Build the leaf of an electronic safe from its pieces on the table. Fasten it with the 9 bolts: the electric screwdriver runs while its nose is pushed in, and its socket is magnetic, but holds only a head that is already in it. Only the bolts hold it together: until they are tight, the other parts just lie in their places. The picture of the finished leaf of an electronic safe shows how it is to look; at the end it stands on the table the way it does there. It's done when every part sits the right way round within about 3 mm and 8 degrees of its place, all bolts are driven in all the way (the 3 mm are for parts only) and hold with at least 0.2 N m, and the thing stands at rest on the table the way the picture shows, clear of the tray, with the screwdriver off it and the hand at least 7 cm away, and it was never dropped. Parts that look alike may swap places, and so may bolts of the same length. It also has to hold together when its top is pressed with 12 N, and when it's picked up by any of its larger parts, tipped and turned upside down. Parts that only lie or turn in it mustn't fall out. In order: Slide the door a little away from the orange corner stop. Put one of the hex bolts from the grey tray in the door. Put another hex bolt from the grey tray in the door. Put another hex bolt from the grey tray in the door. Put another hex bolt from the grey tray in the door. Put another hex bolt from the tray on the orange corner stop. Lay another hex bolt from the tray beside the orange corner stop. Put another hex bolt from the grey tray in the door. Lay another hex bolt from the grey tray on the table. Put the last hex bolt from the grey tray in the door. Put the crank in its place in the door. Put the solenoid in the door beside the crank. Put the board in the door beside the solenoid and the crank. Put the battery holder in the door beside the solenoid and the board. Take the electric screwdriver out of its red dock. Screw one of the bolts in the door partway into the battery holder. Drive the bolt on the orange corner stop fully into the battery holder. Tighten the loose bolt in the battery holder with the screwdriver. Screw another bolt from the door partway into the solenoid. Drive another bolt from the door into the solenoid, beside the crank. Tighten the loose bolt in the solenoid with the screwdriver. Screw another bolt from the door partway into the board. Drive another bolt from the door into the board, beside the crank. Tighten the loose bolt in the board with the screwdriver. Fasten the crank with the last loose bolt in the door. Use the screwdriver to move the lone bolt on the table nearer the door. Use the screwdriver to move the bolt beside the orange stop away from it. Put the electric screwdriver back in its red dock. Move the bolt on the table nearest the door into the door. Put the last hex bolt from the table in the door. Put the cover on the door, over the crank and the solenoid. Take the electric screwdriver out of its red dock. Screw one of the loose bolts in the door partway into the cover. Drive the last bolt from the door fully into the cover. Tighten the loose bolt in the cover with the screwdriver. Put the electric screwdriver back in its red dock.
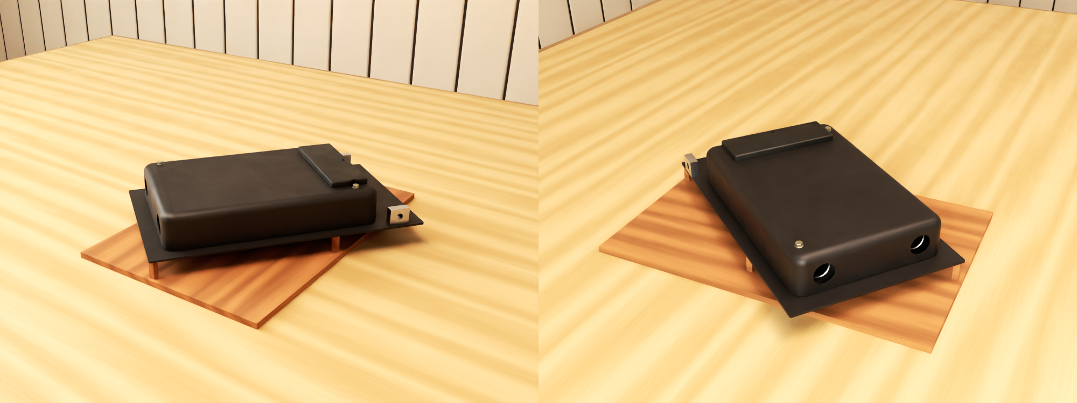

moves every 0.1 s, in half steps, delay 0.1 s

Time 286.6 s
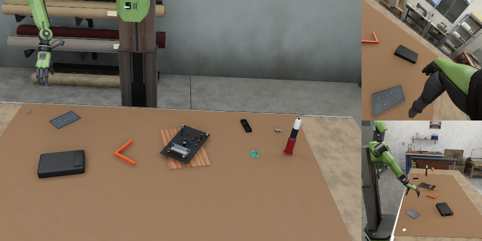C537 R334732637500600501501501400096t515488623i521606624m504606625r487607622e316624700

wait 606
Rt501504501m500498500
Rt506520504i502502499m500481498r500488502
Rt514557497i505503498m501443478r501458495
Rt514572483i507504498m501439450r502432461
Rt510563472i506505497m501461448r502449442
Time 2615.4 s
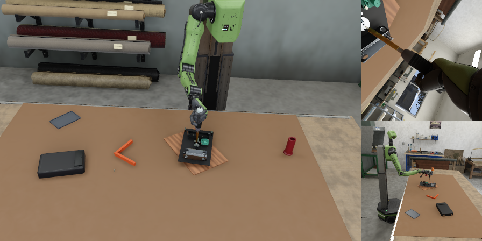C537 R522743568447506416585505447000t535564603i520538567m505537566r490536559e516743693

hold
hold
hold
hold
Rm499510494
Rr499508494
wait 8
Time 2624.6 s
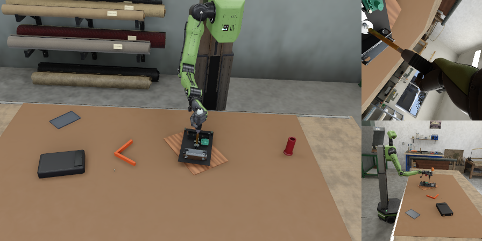C537 R523745568447506415585505447000t535564603i520538567m505537566r490536560e516743693

Rm501510494
hold
hold
Ri501506491
hold
hold
Rm499510494r499507493
hold
hold
hold
hold
hold
Rr499508494
R503500500
hold
hold
R501500502
hold
hold
hold
hold
hold
hold
Rr500508494
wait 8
Rm500510494
Ri500507491
hold
Rr499508494
R502498499
R502496499
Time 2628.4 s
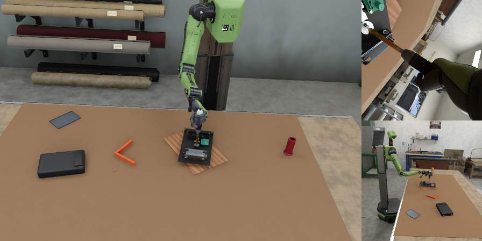C537 R523746568447507416585505447000t535564603i520538567m505537566r491536560e516743693

R502496503
hold
R501500504
R500502500
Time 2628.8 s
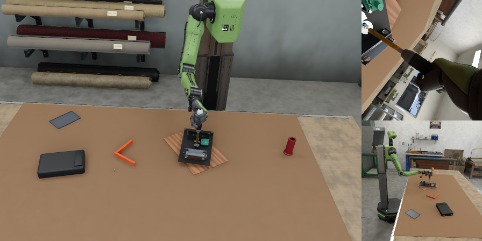C537 R523745568447506415585505447000t535564603i520538567m505537566r490536560e516743693

hold
R504500502i501506491
hold
hold
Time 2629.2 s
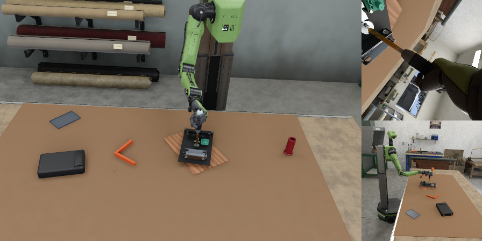C537 R523746568447507416585505447000t535564603i520538567m505537566r490536560e516743693

hold
R501500502
R503500500
hold
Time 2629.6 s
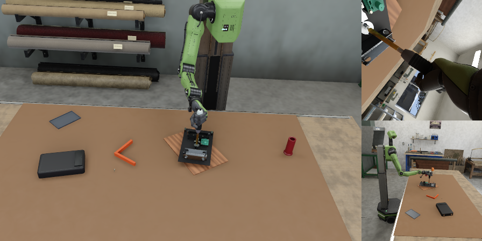C537 R523746568447506415585505447000t535564603i520538567m505537566r490536560e516743693

R501502502
hold
R498502501
R499504498
R498504497
hold
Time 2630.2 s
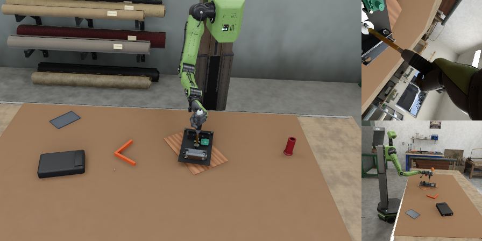C537 R523746568447507416585505447000t535564603i520538567m505537566r490536560e516743693

R499506498
R497508500
R497508500
R497508500
hold
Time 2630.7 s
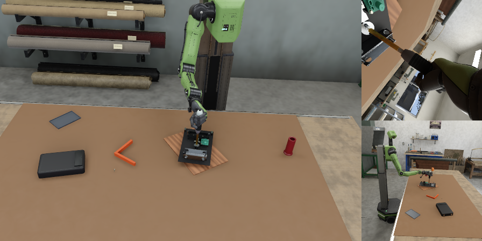C537 R523747568447507416585505447000t535564603i520538567m505537566r490536560e516743693

R497508500
hold
R497508500m501510493
hold
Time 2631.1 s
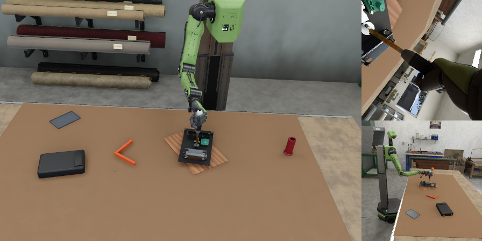C537 R523747568447507416585504447000t535564603i520538567m505537566r490536560e516743693

hold
hold
hold
R499508498m500510494
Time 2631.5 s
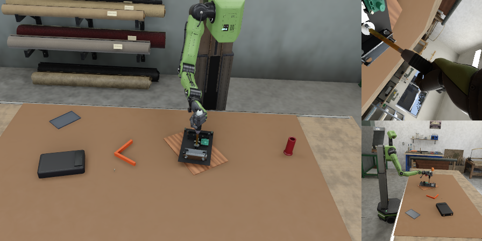C537 R523747568447507416585505447000t535564603i520538567m506537566r490536560e516743693

hold
R496508498r499507493
Rm499510494
hold
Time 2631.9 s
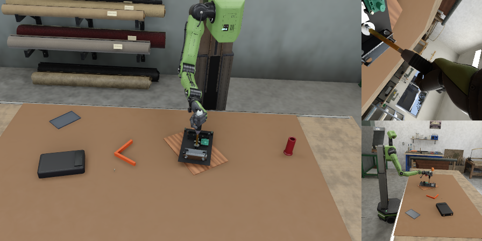C537 R523747568447507416585505447000t535564603i520538567m506537566r490536560e516743693

hold
hold
hold
Rr500508494
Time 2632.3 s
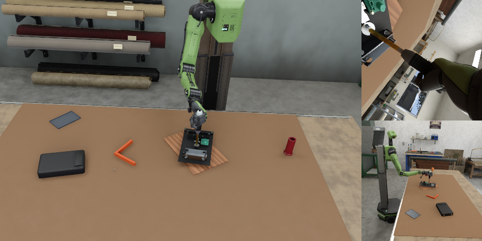C537 R523747568447507416585504447000t535564603i520538567m505537566r490536559e516743693

hold
Ri500507491
hold
hold
hold
hold
hold
Rm501510494
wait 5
Ri501506491
Rm499510494
hold
hold
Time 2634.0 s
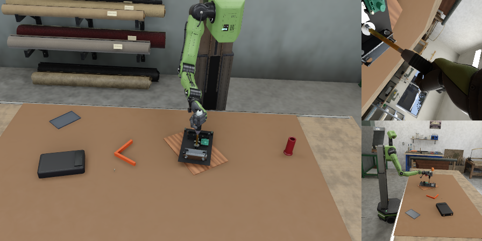C537 R522747568447507416585504447000t535564603i520538567m505537566r490536560e516743692

hold
R499506498
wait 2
R499508498
hold
R498508497
Rm501510494
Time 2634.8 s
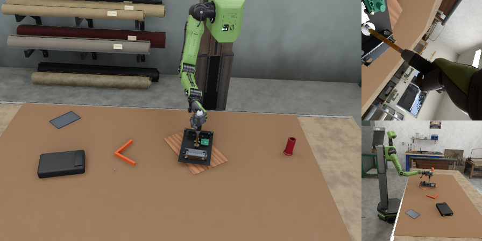C537 R523747567447507416585505447000t535564603i520538567m505537566r490536560e516743692

Rr499507493
hold
R498508497
hold
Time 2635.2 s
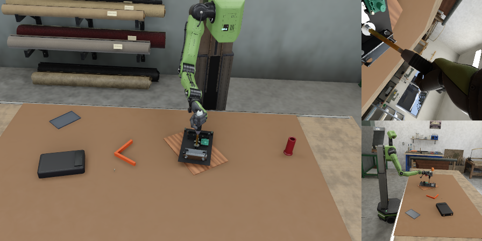C537 R523747567447507416585505447000t535564603i520538567m506537566r490536559e517743692

R496508498
R496508498m500510494
hold
R498510497
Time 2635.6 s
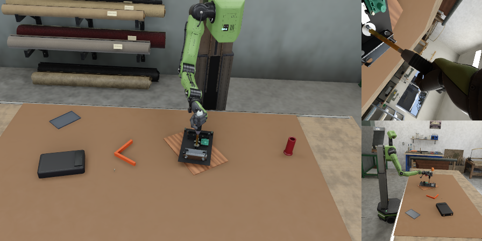C537 R523747567447507416585505447000t535564603i520538567m506537566r490536559e517743692

Ri501507492
Rm499510494
R495508496r500508493
hold
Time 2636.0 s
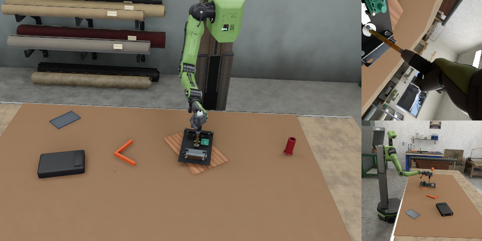C537 R523748567447507416585505447000t535564603i520538567m505537566r490536559e517743692

hold
R495508496
hold
hold
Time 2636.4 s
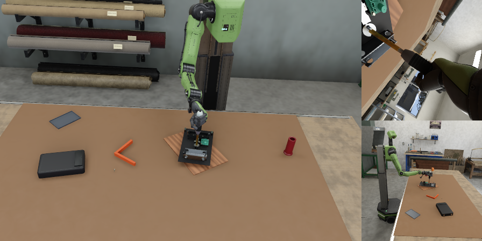C537 R523748567447507416585505447000t535564603i520538567m505537566r490536559e517743692

R495508496
Rm501510493r500507493
hold
hold
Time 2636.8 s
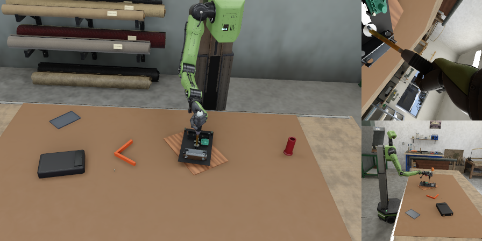C537 R523748568447507416585505447000t535564603i520538567m506537566r491536560e517743693

hold
R495508496
Ri501506491
hold
Rr499507493
hold
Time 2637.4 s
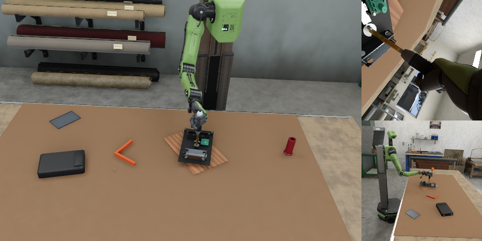C537 R523748567447507416585505447000t535564603i520538567m505537566r490536559e517743693

Rm499510493
hold
Ri500507491
hold
hold
hold
hold
hold
Rm501510494
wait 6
R498506497
R499502498
R500498500
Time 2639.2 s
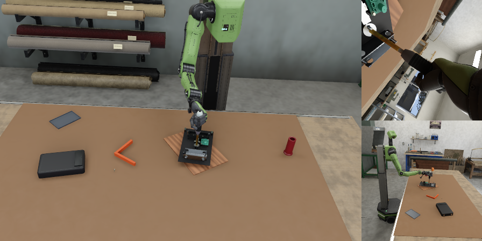C537 R523748567447507416585505447000t535564603i520538567m506537566r490536559e517743692

R501496502i501507491m500511494
R501496502
R500494500
R500490500r500508494
